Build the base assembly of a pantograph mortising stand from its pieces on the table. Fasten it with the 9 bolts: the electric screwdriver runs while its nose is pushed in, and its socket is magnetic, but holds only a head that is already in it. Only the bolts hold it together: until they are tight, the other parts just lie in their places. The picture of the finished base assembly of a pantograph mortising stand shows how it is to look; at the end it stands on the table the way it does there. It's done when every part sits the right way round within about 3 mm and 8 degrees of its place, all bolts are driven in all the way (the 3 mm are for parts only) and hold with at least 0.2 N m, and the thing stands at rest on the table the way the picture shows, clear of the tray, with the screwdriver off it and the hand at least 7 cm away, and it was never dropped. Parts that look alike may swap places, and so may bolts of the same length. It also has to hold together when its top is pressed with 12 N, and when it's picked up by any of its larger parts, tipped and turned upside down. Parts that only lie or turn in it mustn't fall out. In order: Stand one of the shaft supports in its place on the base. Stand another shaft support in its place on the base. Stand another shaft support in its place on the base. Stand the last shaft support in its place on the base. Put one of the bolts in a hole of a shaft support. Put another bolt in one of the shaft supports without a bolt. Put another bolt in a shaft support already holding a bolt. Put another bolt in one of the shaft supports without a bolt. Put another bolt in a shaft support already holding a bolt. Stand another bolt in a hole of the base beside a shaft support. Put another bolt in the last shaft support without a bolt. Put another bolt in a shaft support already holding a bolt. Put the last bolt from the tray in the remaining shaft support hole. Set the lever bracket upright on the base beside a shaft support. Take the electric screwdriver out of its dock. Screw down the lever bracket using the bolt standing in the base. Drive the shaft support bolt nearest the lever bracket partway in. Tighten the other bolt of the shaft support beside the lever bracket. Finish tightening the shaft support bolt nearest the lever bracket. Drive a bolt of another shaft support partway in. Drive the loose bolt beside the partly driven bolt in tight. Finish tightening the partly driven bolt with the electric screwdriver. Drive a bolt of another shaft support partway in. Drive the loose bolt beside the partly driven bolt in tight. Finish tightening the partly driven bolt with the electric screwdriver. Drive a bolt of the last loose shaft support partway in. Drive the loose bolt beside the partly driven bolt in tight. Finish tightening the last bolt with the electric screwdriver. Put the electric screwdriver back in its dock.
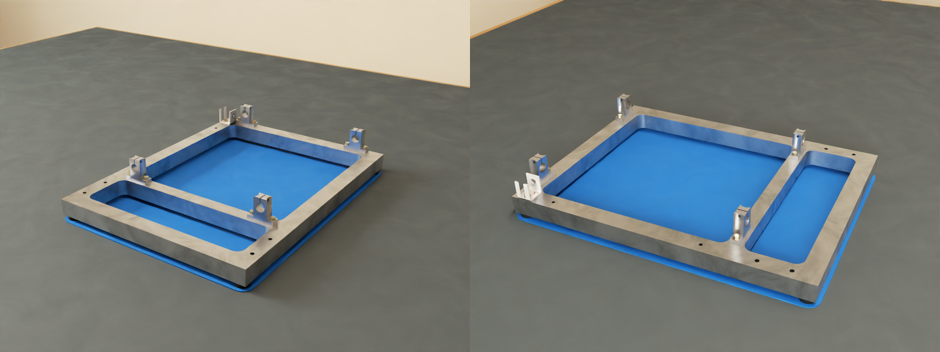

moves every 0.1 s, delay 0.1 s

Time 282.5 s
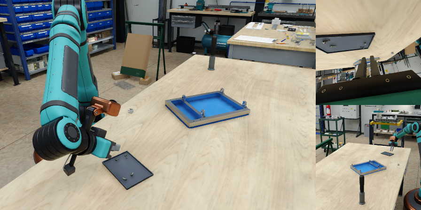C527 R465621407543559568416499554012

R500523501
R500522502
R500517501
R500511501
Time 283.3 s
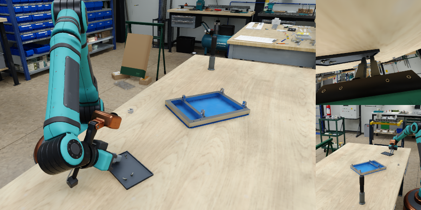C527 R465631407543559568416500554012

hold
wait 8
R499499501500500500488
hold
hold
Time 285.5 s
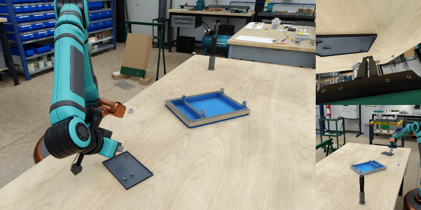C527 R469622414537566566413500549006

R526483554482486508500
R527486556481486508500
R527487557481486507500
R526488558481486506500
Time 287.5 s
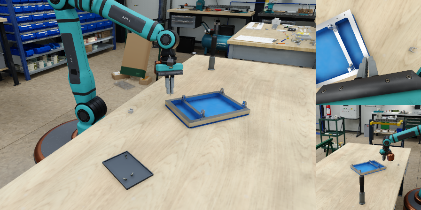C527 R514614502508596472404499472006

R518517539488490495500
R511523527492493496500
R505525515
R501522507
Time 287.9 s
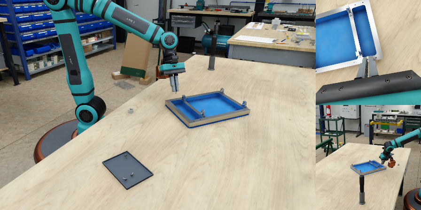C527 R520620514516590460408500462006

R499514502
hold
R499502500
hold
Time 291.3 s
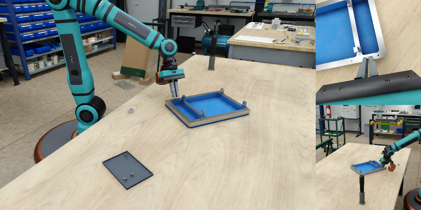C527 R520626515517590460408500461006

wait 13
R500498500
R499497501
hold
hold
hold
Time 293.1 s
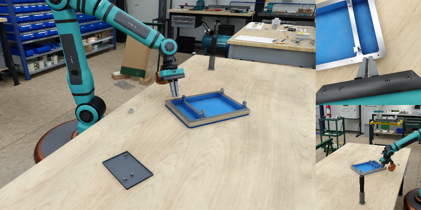C527 R520625516517590460408500461006

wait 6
R500500500
R500501500
hold
hold
R499500500
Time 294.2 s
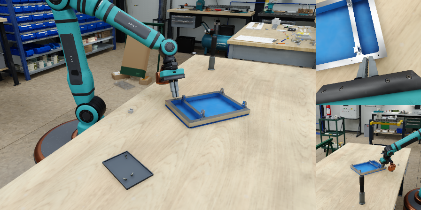C527 R520626516517590460408500461006

hold
hold
R499501500
hold
hold
R499499500
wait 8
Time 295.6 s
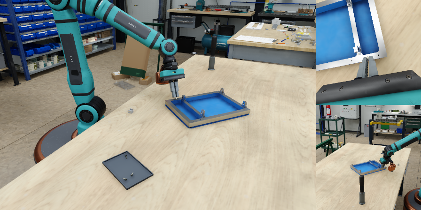C527 R520626516517590460408500461006

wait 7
R499497500
hold
R499498501
hold
hold
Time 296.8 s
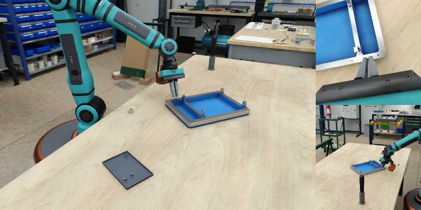C527 R520625516517590460408500461006

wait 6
R500499500
R500500500
hold
hold
R499500500
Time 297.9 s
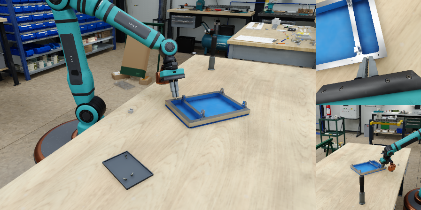C527 R520626516517590460408500461006

R499501500
hold
R499502500
R499499500
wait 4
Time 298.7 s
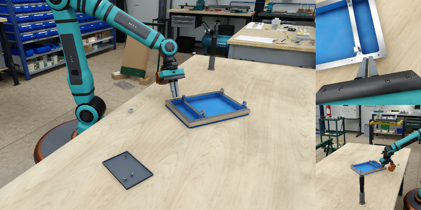C527 R520626516517590460408500461006

hold
hold
hold
hold
hold
hold
hold
hold
hold
hold
R499498500
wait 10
R499499500
R499500500
hold
R499500500
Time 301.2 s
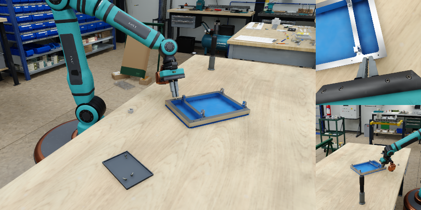C527 R520626516517590460408500461006

R499500500
R499500500
R499500500
R499500500
R500501500
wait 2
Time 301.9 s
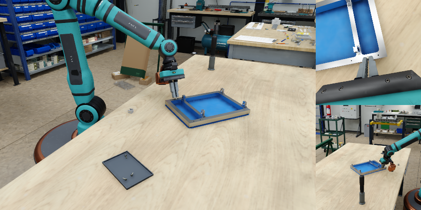C527 R520626516517590460408500461006

hold
hold
R499500500
hold
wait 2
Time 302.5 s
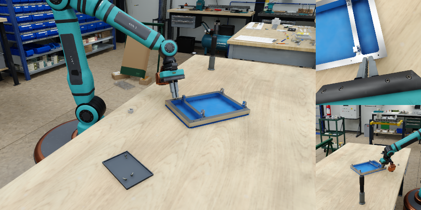C527 R520627516517590460408500461006

hold
hold
R499499500500500500514
R499499500500500500504
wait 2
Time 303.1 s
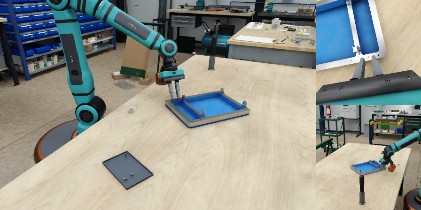C527 R520627515517590460408500461011

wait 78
R500495500
R500490500
R500482500
R500474498501502500500
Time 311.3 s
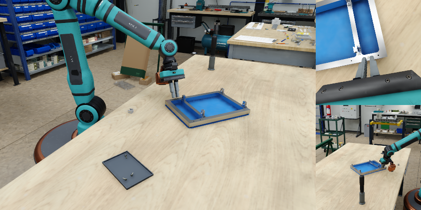C527 R520625515517590460408500461010

R502472491502506501500
R504473482504512502500
R507477473507517502500
R509481467508520502500
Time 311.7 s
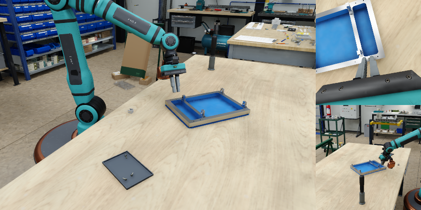C527 R521618513514591461406500466010

R510485464509522502500
R509487464509523502500
R508489464509523501500
R507490465509523500500
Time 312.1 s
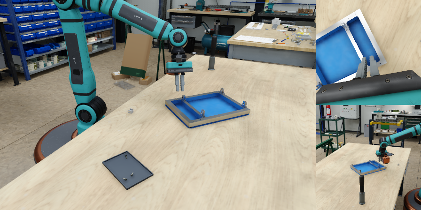C527 R524613502504595469401500489010

R506491466509523499500
R504493467509523499500
R503493468509523498500
R501494469509522498500
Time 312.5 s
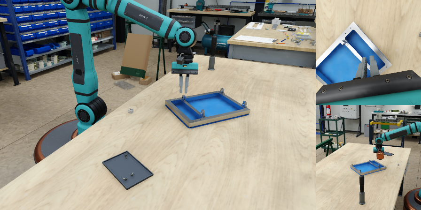C527 R526610491497598479401500515010

R500494469509522497500
R500494469509522496500
R500495470509523496500
R499495471508523495500
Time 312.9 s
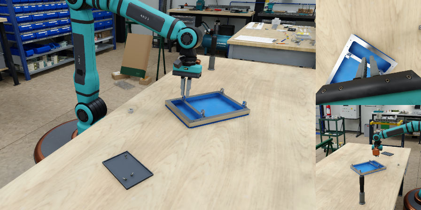C527 R527608479496600492409500542010

R498496471508523495500
R497496471507523494500
R495496471507523494500
R494496472507522494500
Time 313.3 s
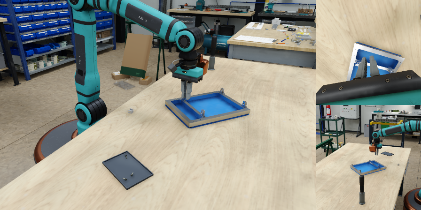C527 R526607470501600502424500565010

R493497472506522493500
R493497472506522493500
R492498473505523492500
R491498473505523492500
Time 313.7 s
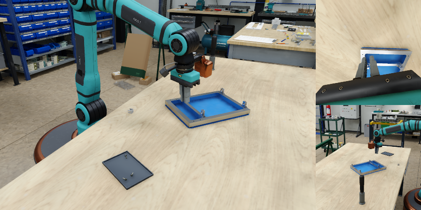C527 R524607460510599508442500582010

R489498474504523491500
R489498475503523491500
R488498475502523491500
R488499475502523491500
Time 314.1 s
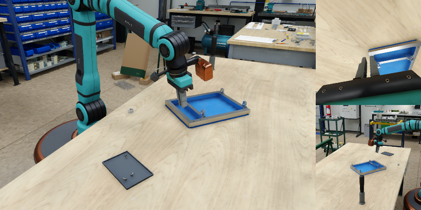C527 R521606452522597508466500594010

R486499475502522490500
R485499476501522490500
R483498477500522490500
R483498477499523490500
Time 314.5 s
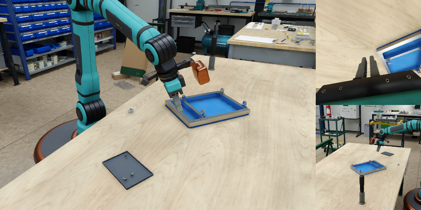C527 R516607443534594504491500600010

R482499478499523491500
R481500478499523491500
R480500478498523491500
R479500479497523490500
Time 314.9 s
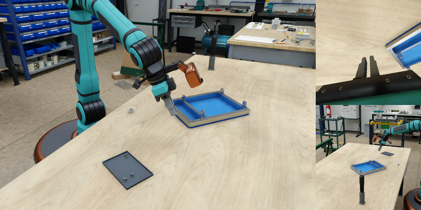C527 R511607436543590493516500599010

R479500479496523490500
R478501480496523491500
R477501481495523492500
R476501481495523492500
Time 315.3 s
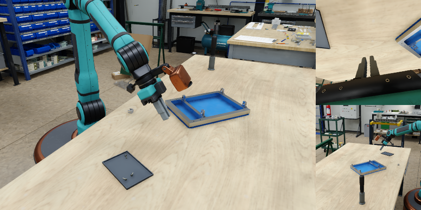C527 R504607429549585478541500591010

R475502482494523492500
R474503482494523492500
R472503483493523493500
R471504482493523493500
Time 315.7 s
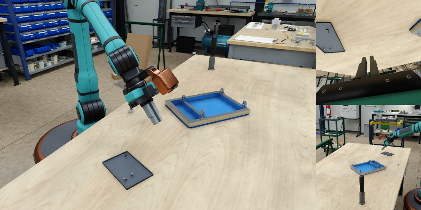C527 R497608423549579463561500579010

R470504482492523494500
R470505483492522494500
R472505485492521495500
R475506487493518496500
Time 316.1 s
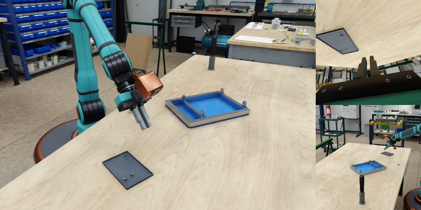C527 R486610417542571443581500559010

R478505490494516497500
R481505492494513498500
R484504493495511498500
R485504495496509498500
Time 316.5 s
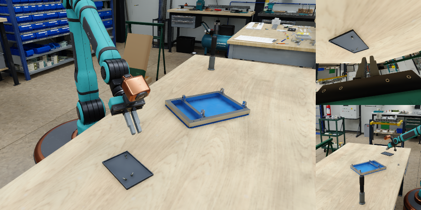C527 R479612413533566432590500544010

R486504495496509499500
R487504496497508499500
R487505496497508499500
R488506496497508499500
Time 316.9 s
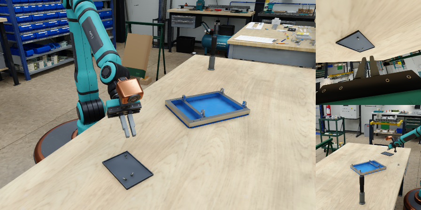C527 R476614412528563427593500536010

R489507497497507499500
R492507498497506499500
R494506499
R496506499
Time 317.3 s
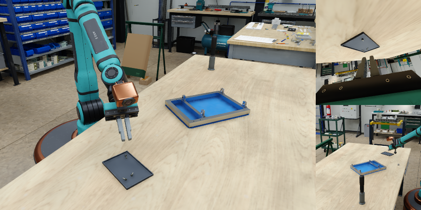C527 R472617410523560424596500529010

R497504500499501500500
hold
hold
hold
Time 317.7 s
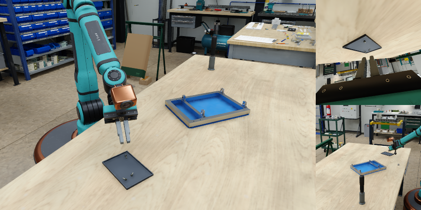C527 R471619410522559422596500527010

hold
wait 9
R500502500
R499506500
R500512500
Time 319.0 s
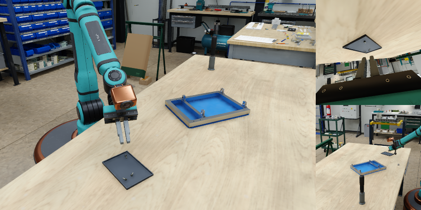C527 R471619410522559422596501527010

R499516501
R500520501
R500523502
R500521501
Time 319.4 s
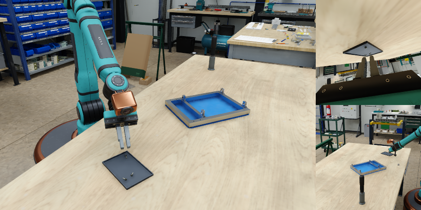C527 R471625410522559422596500527010

R500515501
R499509501
R499506501
hold
